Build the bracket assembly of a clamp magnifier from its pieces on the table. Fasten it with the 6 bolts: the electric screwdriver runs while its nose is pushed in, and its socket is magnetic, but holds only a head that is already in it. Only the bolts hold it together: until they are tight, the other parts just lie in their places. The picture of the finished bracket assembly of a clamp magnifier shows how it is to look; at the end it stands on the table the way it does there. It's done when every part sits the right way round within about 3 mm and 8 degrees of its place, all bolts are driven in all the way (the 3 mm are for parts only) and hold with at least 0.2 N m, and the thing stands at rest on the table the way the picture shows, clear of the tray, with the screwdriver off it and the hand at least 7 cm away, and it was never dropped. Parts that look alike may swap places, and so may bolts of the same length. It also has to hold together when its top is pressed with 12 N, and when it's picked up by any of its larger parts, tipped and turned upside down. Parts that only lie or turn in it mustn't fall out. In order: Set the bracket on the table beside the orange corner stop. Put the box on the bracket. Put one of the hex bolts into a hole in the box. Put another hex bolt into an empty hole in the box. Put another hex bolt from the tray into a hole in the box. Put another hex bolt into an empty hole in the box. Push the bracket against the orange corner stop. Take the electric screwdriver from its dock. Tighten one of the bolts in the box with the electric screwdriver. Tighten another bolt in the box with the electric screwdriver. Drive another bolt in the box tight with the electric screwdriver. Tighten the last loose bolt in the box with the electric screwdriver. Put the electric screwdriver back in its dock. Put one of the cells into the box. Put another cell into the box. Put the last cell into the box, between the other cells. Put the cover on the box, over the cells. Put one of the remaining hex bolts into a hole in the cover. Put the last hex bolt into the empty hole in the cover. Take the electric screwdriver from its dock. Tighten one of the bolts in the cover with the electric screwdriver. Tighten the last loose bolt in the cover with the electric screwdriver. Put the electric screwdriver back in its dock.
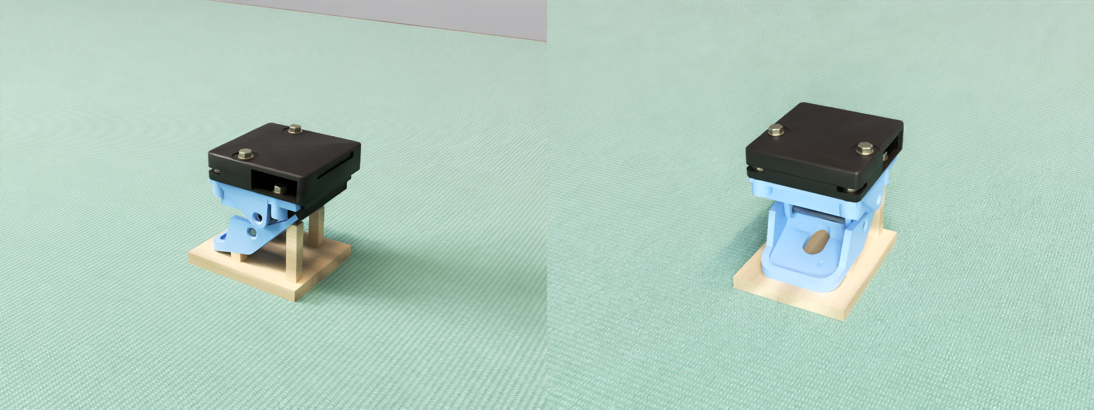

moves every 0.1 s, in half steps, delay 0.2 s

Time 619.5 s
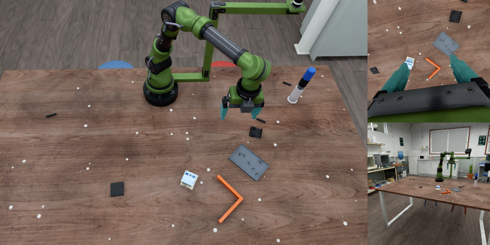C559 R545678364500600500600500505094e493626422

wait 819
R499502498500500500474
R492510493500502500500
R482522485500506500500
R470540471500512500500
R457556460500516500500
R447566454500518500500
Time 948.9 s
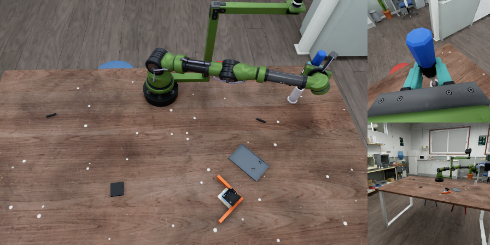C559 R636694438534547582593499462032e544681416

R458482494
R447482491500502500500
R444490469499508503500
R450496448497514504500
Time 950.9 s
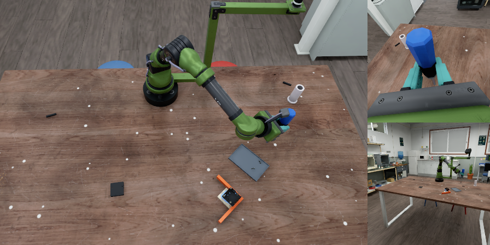C559 R588695364575555537544500410032e496639398

R439504403501526497500
R437506403501526497500
R436506405501526497500
R437504407502526495500
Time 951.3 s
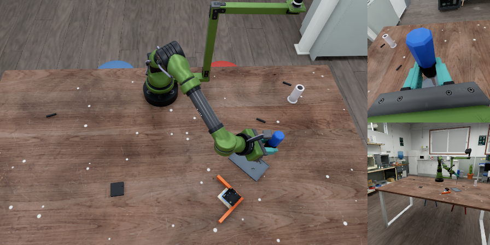C559 R573696340582553519523500403032e488641392

R432504407502526495500
R430504411502526495500
R432504419502524495500
R437502428502522495500
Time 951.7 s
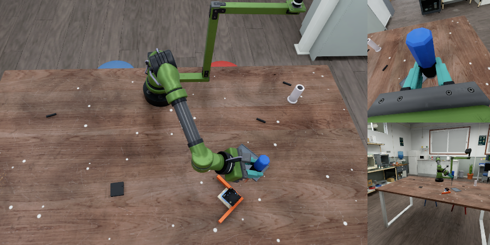C559 R560698322586551506506500400032e483644388

R451500445500518496500
R467500466498512497500
R484500484499506498500
hold
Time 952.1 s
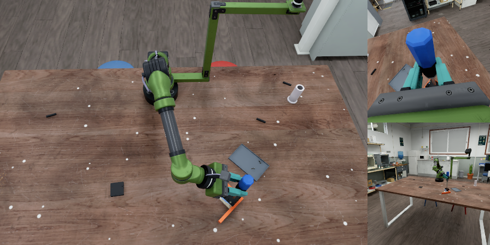C559 R548698309588547493492501400032e478648384

hold
hold
hold
hold
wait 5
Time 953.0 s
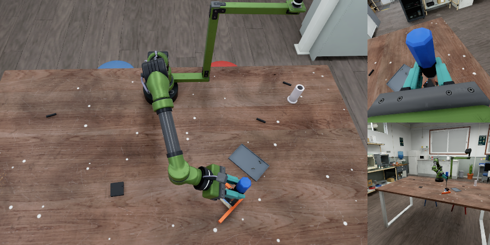C559 R547698307588547491490501401032e478648384

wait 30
R500500500
R502504499
R501512497
R501518497
R501522497
R502522499
R500518500
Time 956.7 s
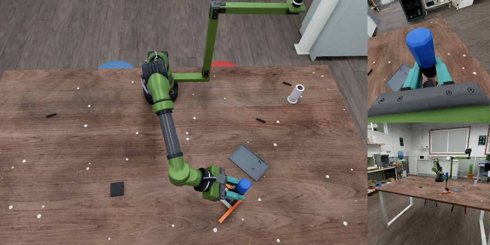C559 R547701307588547491490501401032e478649383

R500512500
R500508500
R500506500
R500508500
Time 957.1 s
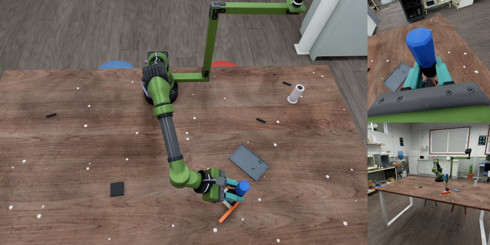C559 R548705307588547491490501401032e478651382

R500510500
hold
R500508500
hold
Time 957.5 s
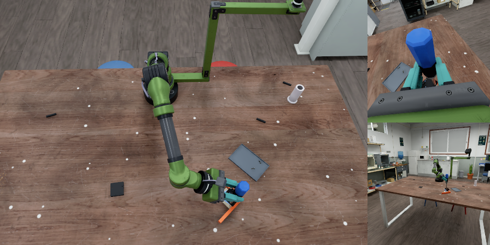C559 R548706307588547491490501401032e478651382

hold
hold
hold
hold
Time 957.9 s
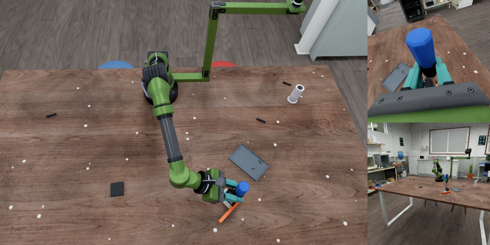C559 R548706306588547491490500401032e478651382

hold
hold
hold
hold
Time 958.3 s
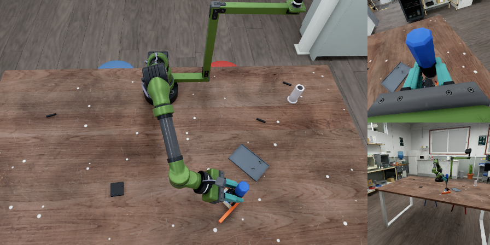C559 R547706306588547490489500401032e478651382

hold
hold
hold
R502512503
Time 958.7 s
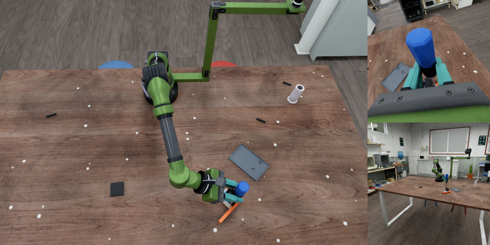C559 R547706306588547491489500401032e478651382

R502516503
R502520503
R501520506
R501522506
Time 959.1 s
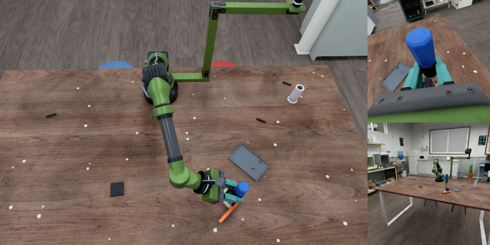C559 R547706306588547490489499401032e478651382

R504524507
R506526506
R506526506
hold
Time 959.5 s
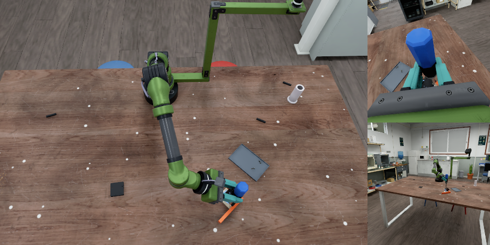C559 R547706306588547490489499401032e478651382

hold
hold
hold
hold
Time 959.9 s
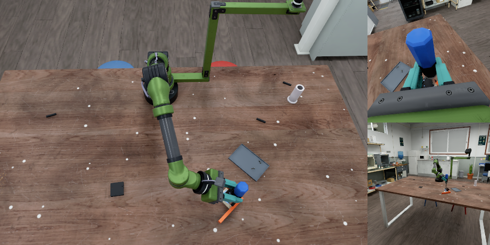C559 R547706306588547490489500401032e478651382

hold
hold
hold
hold
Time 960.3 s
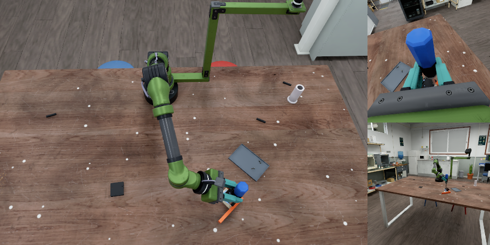C559 R547706306588547490489500401032e478651382

hold
hold
hold
hold
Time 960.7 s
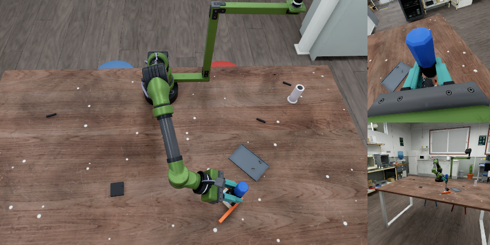C559 R547706306588547491489500401032e478651382

hold
hold
hold
hold
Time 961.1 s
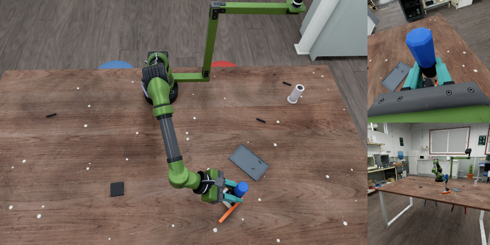C559 R547706306588547491489500401032e478651382

hold
R505524504
hold
hold
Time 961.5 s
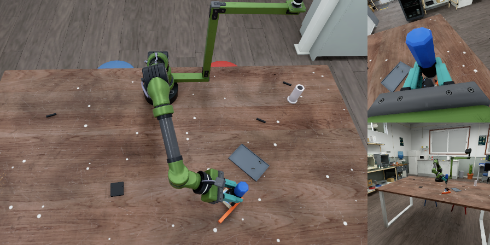C559 R547706306588547491489500401032e478651382

hold
R501524502
R501522502
hold
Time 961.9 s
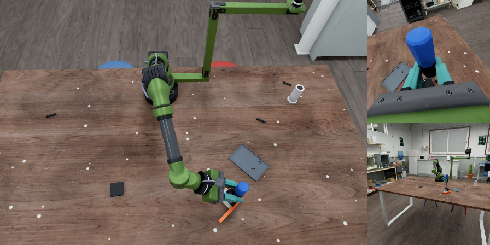C559 R548707307588546491490501401032e478651381

hold
hold
R501522502
hold
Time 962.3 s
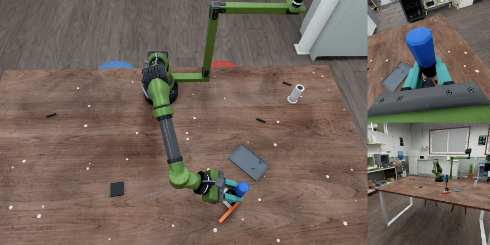C559 R548707307588547491490501401032e478651381

Re528504501
hold
hold
hold
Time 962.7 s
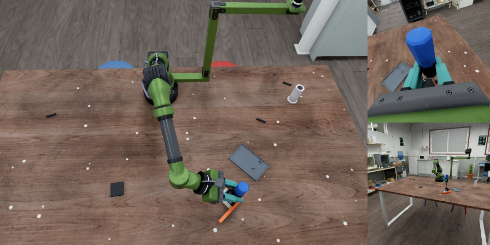C559 R547707307588546491490501401032e480651382

R500524500
hold
R501526502
hold
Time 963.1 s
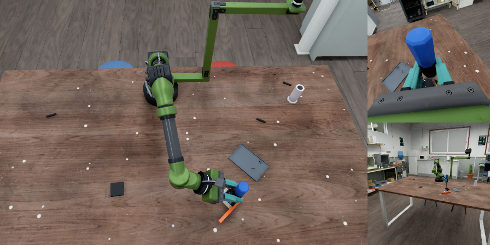C559 R548707307588547491490501401032e481651382

R501526502
hold
hold
R501526502
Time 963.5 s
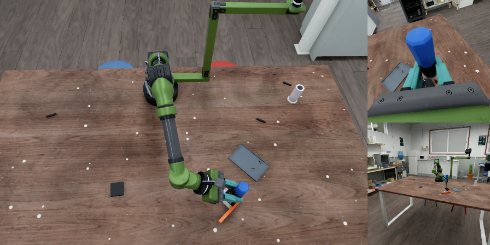C559 R548707307588546491490501401032e481651382

hold
R501526502
hold
hold
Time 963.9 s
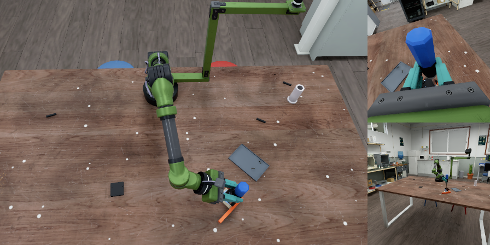C559 R548708307588546491490501401032e481651382

hold
R501526502
hold
hold
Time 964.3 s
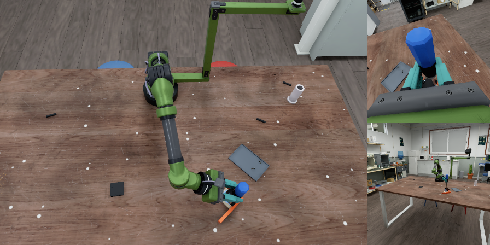C559 R548708307588546491490501401032e481651382

hold
hold
hold
R501526502
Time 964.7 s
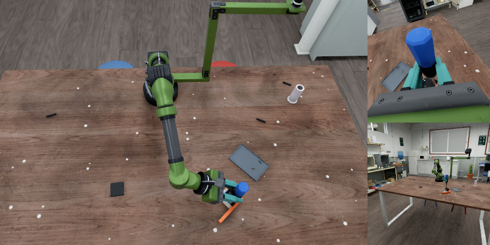C559 R548708307588546491490501401032e481651382

hold
hold
R501526502
hold
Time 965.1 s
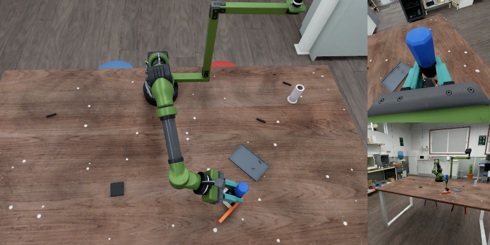C559 R548708307588546491490501401032e481651382

R501528502
R500528500
hold
R501526502
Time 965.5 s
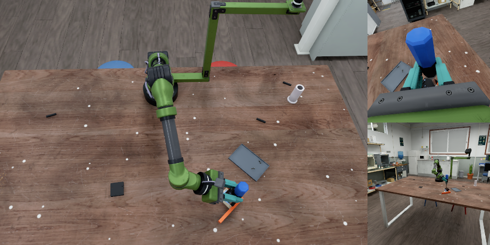C559 R548708307588546492491501400032e481652381

hold
hold
hold
hold
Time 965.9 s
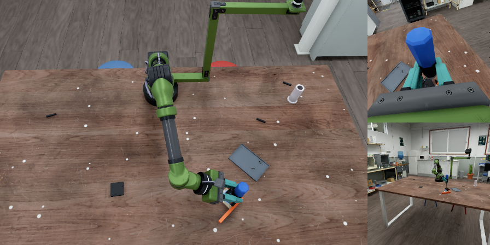C559 R548708307588546491490501401032e481651382

Re514508497
hold
hold
hold
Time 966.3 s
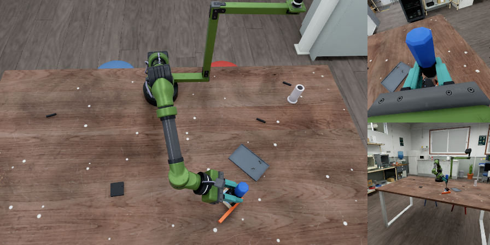C559 R548708307588546491490501401032e482651382

hold
hold
hold
hold
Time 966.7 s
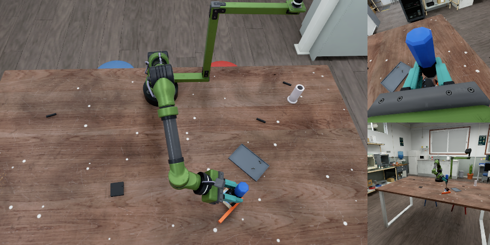C559 R548708307588546491490501401032e482651382

hold
hold
hold
hold
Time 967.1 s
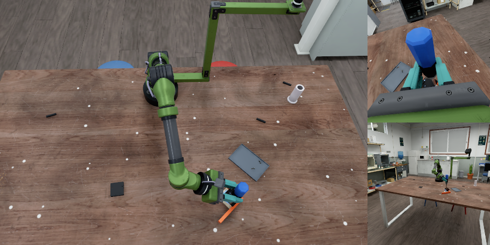C559 R548708307588546491490501401032e482651382

hold
hold
hold
hold
hold
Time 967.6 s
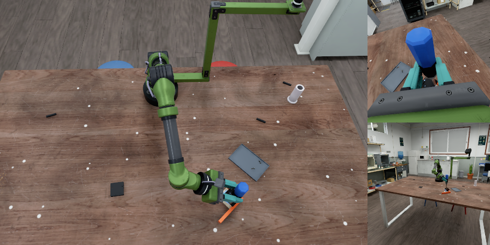C559 R548708307588546491490501401032e482651382

hold
hold
hold
hold
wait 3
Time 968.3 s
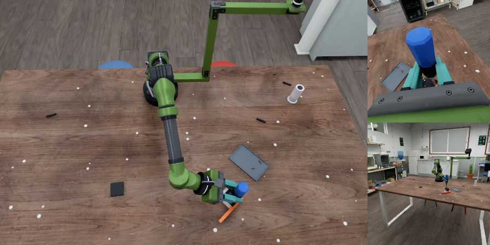C559 R548708307588546491490501401032e482651382

hold
hold
hold
hold
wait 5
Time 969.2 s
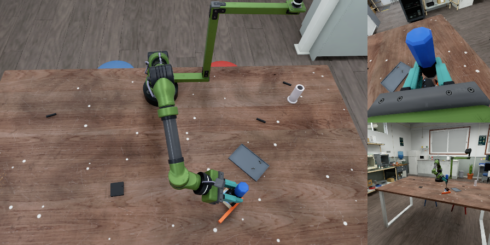C559 R548708307588546491490501401032e482651382

hold
hold
hold
hold
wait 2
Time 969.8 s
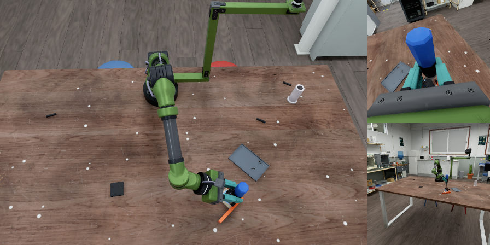C559 R548708307588546491490501401032e482651382

hold
hold
hold
hold
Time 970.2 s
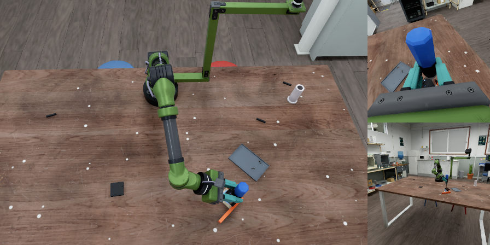C559 R548708307588546491490501401032e482651382

hold
hold
hold
hold
hold
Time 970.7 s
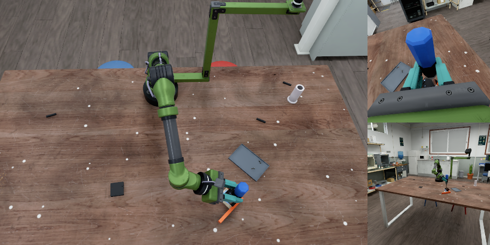C559 R548708307588546491490501401032e482651382

hold
hold
hold
hold
hold
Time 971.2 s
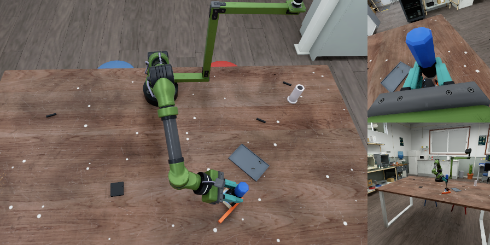C559 R548708307588546491490501401032e482651382

hold
R501526506495500503500
R502524520483500503500
R503524530472500504500
R503524537467500502500
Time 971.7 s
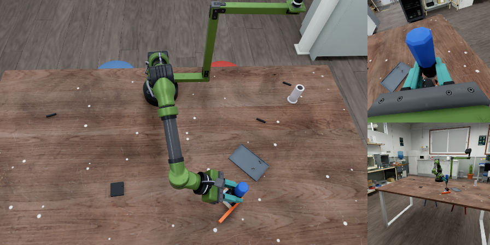C559 R548708307588546491490500401032e482651382

R502526540465500503500
R504528539465500503500
R502528533472498504500
R500522525481498504500
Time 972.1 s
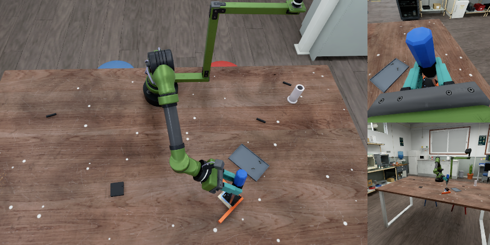C559 R548709314588543479489476404032e482642390

R500516516489498501500
R501508511
R501500506
R499494503507500501500
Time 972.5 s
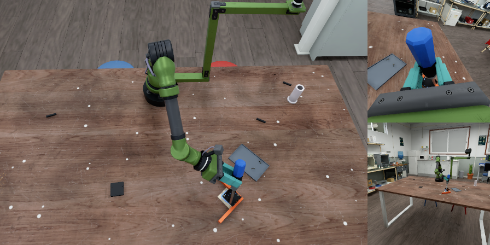C559 R548710320587540472490459409032e482638394

R498488497513500499500
R499478487519500501500
R499470482516500500500
R500470488511500499500
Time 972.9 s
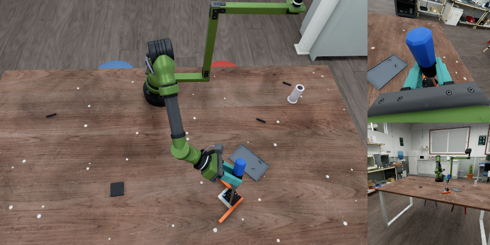C559 R548708320587542475490465407032e482638395

R505464493510500497500
R512450493516500496500
R519454489524500498500
R526478485533500498500
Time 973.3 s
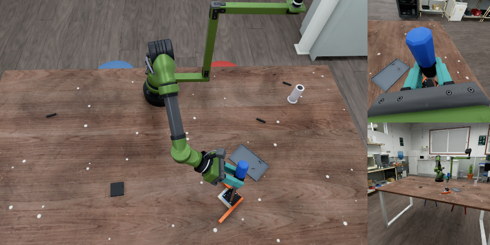C559 R549702317587544479490473404032e482638395

R524502486533500498500
R517514490524500498500
R510512494513500499500
hold
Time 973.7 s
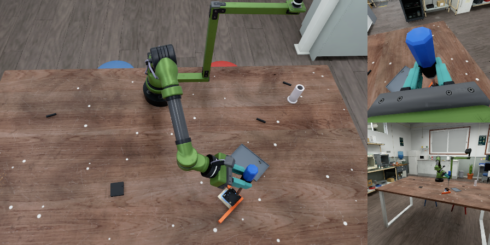C559 R554698315588547489491494401032e484642391

hold
hold
hold
hold
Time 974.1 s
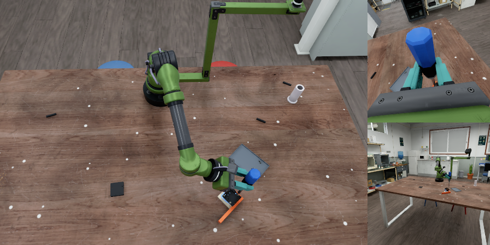C559 R555699314588547492491500400032e485644389

hold
hold
hold
hold
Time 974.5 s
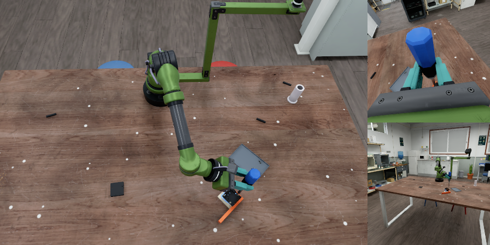C559 R555699314588547492491500400032e485644389

hold
hold
hold
hold
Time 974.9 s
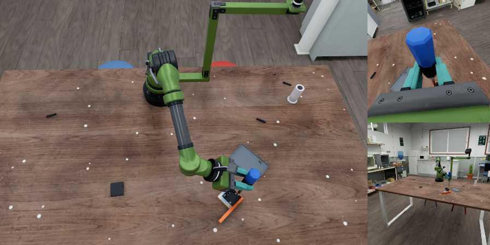C559 R555699314588547492491500400032e485644389

hold
hold
hold
hold
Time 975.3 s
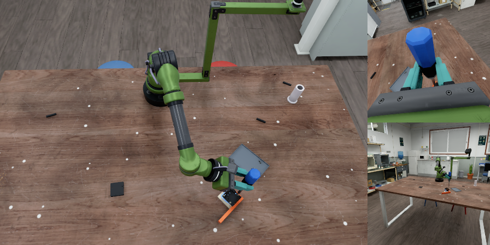C559 R555699314588547492491500400032e485644389

hold
hold
hold
hold
